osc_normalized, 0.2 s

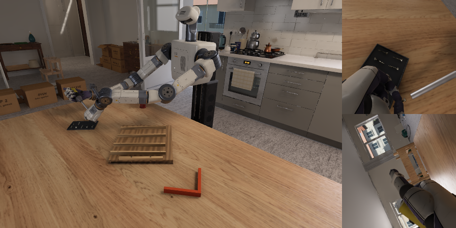R 802 -218 187, 56 35 75, 83 -28 -49, 0, tips 69 94 79, 22 53 91, 5 46 86, -11 42 81, -29 47 76. L 718 -71 34, -25 -72 -65, -91 -6 41, 0, tips 18 -41 106, 19 -53 108, 7 -45 63, -10 -43 56, -22 -42 51. Base. Camera 942 1073 564, -51 -74 -43, -83 56 1

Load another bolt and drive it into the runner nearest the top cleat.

[0.000, 0.000, 0.000, 0.000, 0.000, 0.000, 1.00, 0.000, 0.000, 0.000, 0.000, 0.000, 0.000, 0.000, 0.000, 0.000, 0.000, 0.000, 0.000, 0.000, 0.000, 0.000, 0.006, -0.019, 0.009, 0.000, 0.000, 0.000, 1.00, 0.000, 0.000, 0.000, 0.000, 0.000, 0.000, 0.000, 0.000, 0.000, 0.000, 0.000, 0.000, 0.000, 0.000, 0.000, 0.000, 0.000, 0.000]
